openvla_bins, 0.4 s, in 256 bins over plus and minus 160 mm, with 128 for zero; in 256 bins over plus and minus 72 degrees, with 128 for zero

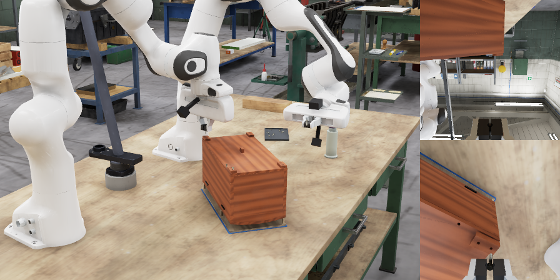R -13 -40 1854, 1 95 32, -72 -21 66, 6. L 297 -48 1834, -50 42 -76, 86 15 -48, 2. Camera 757, -1 -95 -32

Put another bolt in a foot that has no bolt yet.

128 129 128 128 127 128 0 128 128 128 128 128 128 1
